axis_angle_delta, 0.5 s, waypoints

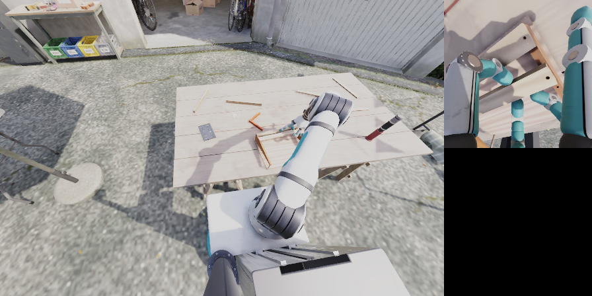R 575 -416 832, 2 11 -99, -100 -9 -3, 33, tips 0 -25 132, 97 -31 142, 15 19 132, -15 19 132, -94 -30 143. Base. Head -8 58. Camera 11 174 1655, 52 -7 -85, -14 -99 0

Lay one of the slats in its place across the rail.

position: -0.3 -0.1 0.0; gripper: 3.4; thumb: 0.0 0.0 0.0; index: 1.1 -0.4 -0.8; middle: 0.0 0.1 0.0; ring: 0.0 0.0 0.0; little: -1.3 -0.5 -0.8
base: 0.0 0.0 0.0
head: -0.1 -0.1
